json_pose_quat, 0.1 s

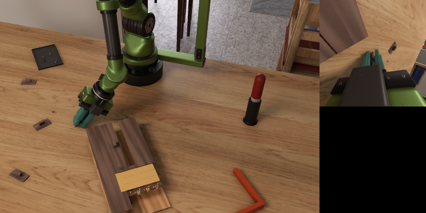R 329 -88 23, 30 -53 -80, 39 -69 61, 14. Camera 1050 395 856, -70 -21 -68, -29 96 1
{"arm": {"position": [0.329, -0.088, 0.023], "rotation": [0.309, 0.916, 0.242, 0.083], "gripper": 0.014}}

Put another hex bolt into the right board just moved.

{"arm": {"position": [0.329, -0.087, 0.023], "gripper": 0.017}}
